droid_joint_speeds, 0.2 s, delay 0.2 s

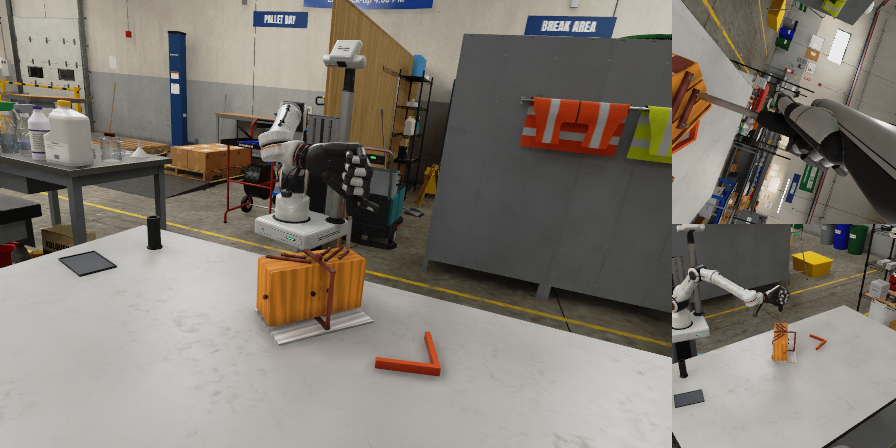R joints -35 35 69 -73 -73 24, 584 649 309, 46 84 -28, -86 50 9, 0, tips 92 136 113, 31 50 89, 8 54 78, -17 56 80, -41 61 67. Torso joints 357. Base. Camera 1332 1050 503, -81 -51 -30, -56 82 10

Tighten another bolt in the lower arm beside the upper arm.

[0.01, -0.02, 0.03, 0.01, -0.01, -0.01, 1.00, 0.000, 0.000, 0.000, 0.000, 0.000, 0.000, 0.000, 0.000, 0.000, 0.000, 0.000, 0.000, 0.000, 0.000, 0.000, 0.000, 0.000, 0.000, 0.00]
